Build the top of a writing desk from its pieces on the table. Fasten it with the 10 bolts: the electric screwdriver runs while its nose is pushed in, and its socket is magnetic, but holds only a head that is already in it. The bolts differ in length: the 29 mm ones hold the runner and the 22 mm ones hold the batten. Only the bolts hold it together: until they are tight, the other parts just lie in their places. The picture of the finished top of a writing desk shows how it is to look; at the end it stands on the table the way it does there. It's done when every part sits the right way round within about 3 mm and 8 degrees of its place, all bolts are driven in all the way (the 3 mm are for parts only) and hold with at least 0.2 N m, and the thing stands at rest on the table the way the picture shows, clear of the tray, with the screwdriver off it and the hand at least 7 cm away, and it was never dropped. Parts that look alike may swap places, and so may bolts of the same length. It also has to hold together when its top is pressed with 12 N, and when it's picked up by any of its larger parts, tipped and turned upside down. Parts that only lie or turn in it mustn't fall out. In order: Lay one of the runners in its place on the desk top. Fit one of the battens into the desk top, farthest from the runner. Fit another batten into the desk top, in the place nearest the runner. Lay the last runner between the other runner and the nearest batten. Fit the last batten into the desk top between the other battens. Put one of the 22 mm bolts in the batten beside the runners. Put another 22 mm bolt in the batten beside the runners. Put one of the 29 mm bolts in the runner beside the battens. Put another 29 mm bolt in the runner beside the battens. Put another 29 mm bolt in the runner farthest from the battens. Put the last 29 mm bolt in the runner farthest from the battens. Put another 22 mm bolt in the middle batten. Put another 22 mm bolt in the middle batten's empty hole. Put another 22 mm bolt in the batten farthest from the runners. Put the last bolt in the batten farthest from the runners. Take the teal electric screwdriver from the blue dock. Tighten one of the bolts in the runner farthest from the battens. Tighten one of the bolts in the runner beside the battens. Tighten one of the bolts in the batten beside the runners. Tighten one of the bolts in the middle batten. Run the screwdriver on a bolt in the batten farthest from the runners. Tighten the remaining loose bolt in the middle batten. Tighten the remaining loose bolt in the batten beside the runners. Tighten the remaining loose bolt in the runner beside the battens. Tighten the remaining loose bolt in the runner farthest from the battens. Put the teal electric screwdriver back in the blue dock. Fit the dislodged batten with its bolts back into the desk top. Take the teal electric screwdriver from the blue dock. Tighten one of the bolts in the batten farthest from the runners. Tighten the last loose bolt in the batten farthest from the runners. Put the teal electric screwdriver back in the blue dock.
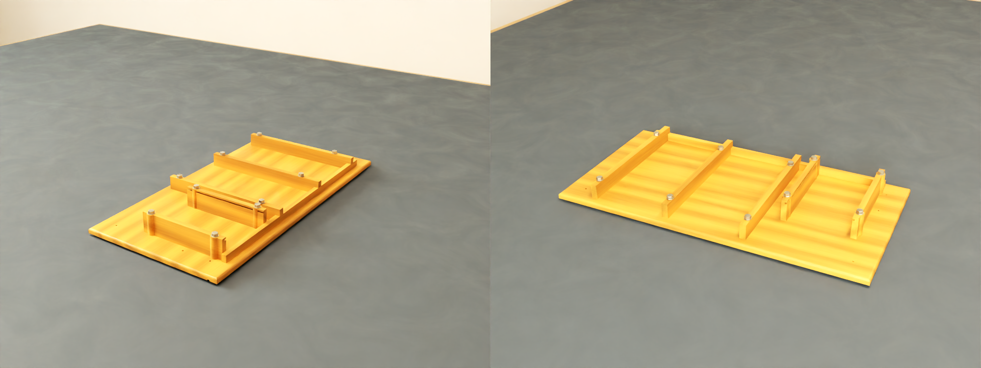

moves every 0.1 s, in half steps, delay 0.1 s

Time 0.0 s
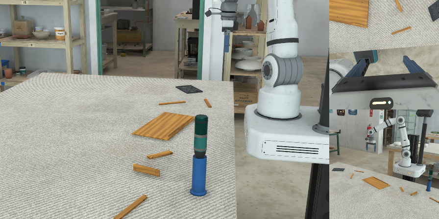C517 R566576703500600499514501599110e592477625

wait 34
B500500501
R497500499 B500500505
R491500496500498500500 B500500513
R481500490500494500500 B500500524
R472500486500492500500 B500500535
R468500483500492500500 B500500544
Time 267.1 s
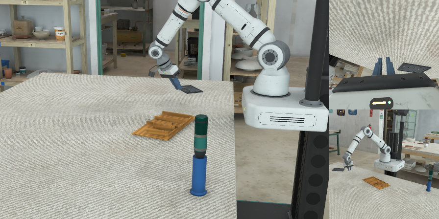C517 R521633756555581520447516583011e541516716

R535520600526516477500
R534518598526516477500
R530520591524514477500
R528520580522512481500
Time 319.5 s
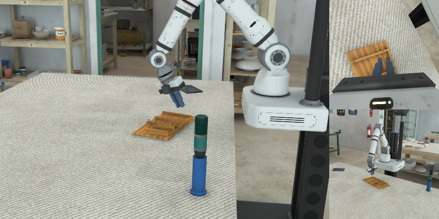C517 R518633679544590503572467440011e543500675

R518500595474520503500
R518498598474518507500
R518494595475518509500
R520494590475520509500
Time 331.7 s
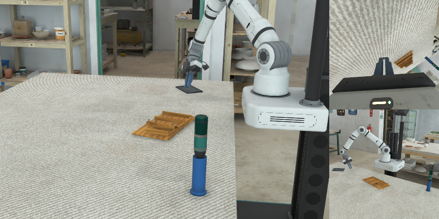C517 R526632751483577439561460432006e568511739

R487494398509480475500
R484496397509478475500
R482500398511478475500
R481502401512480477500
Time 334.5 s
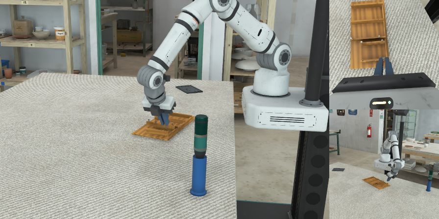C517 R499633620523586545591497460006e542516628

hold
hold
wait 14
R500502500
R500504500
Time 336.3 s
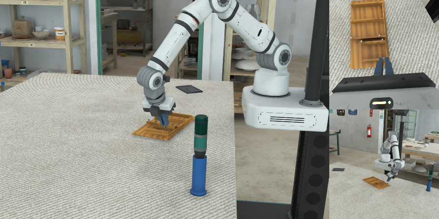C517 R499634620523586545591497459006e542517628

R500504500
R500504500
R500504500
R500506500
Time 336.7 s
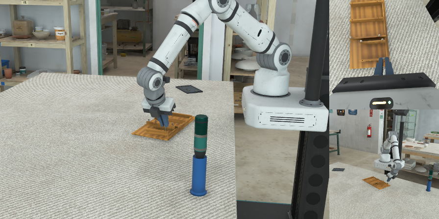C517 R499635620523586545591497459006e542517628

hold
R500504500
R500506500
R500508500
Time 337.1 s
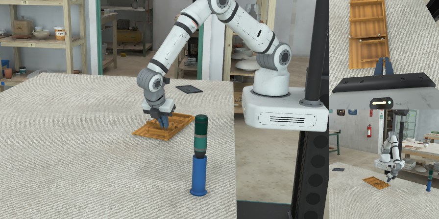C517 R499636620523586545591497459006e541518628

R500510500
R501510502
R501512502
R500512500
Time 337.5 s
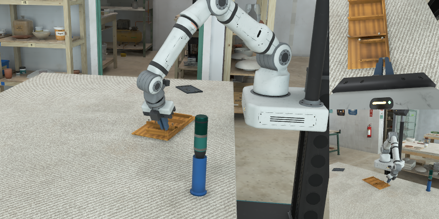C517 R499638620523586545591497459006e541519628

R500510500
R500508500
R500506500
R500504500
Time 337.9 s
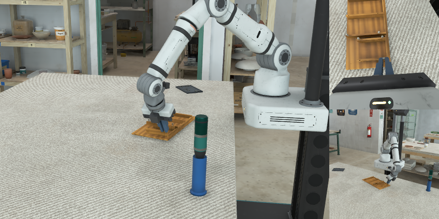C517 R499640620523586545591497459006e540520627

R501502502
hold
hold
R498500501
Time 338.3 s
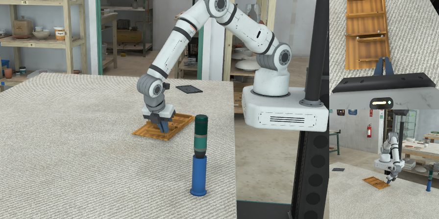C517 R499641620523586545591497459006e540520627

R497500499
R499502498
R502502499
hold
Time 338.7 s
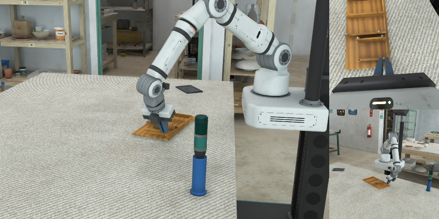C517 R499641620523586545591497459006e540521627

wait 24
R500500500
R501500502
R501500502500500500515
R501500502500500500505
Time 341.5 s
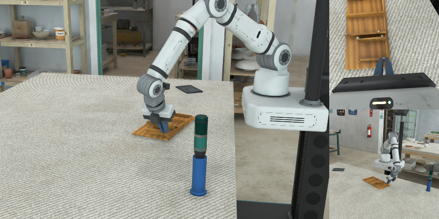C517 R499641620523586545591497459006e540521627

hold
hold
R500494500
R500488500
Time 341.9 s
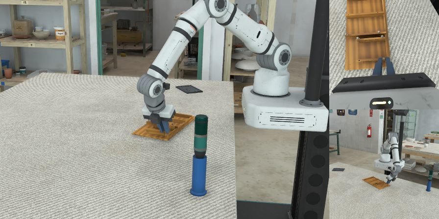C517 R499640620523586545591497459011e540520627

R501482502
R500480500
R500482500
R500484500
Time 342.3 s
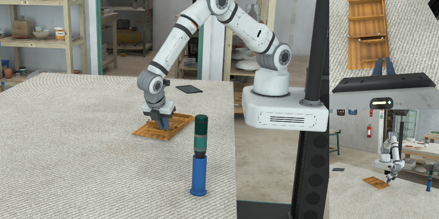C517 R499637620523586545591497459011e541518628

R502482508499498498500
R503480519495496496500
R508480535493490492500
R514484554489482488500
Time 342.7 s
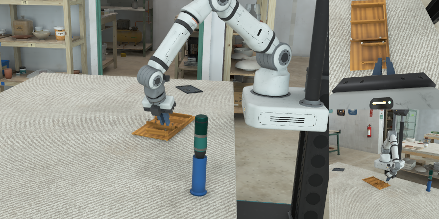C517 R500633623524587544592494462011e542515630

R518488574484476484500
R523494590481472478500
R525500598480468477500
R523502599478468478500
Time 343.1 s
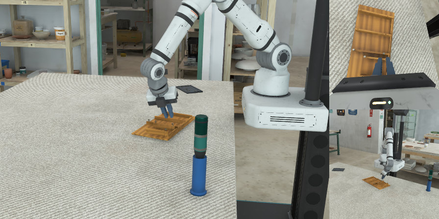C517 R504632639528588538596478481011e543508640

R521500600478468478500
R521498605480466477500
R523496604480466477500
R527496602478468478500
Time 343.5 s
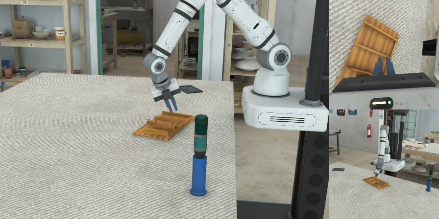C517 R509632660534588532592461509011e542503654

R525496598478468478500
R524498597479466475500
R522500598479466475500
R525504603480468477500
